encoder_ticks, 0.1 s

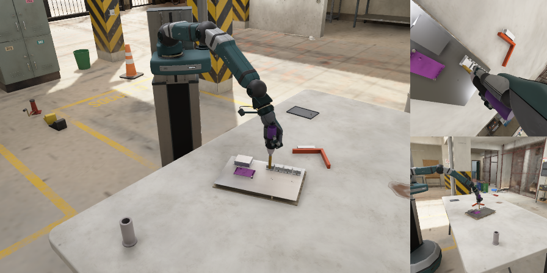R joints -33 74 49 19 -108, 746 401 148, 85 -13 -51, -27 73 -63, 0, tips 72 92 78, 22 49 84, 5 41 72. Torso joints 716. Base. Camera 1847 144 815, -88 1 -48, 3 100 -4
1673,2888,2610,2264,814,0,72,92,78,22,49,84,5,41,72,716,0,0,2048

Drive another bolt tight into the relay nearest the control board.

1674,2897,2601,2263,812,0,64,96,80,22,48,79,5,43,66,716,0,0,2048
